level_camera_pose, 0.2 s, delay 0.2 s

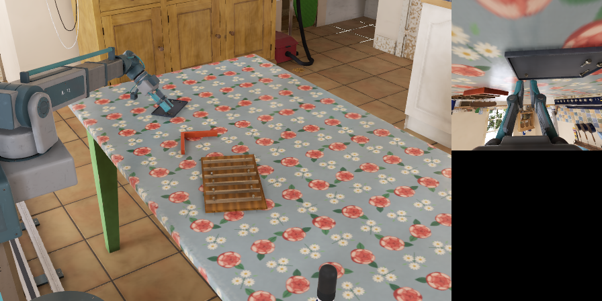R -244 878 1890, 65 72 -24, 35 0 94, 11. Base. Camera 914, -1 50 87, 100 2 0
R439720722565572476535500594011 B500500500

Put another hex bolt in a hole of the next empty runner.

R439723723566571475536500593011
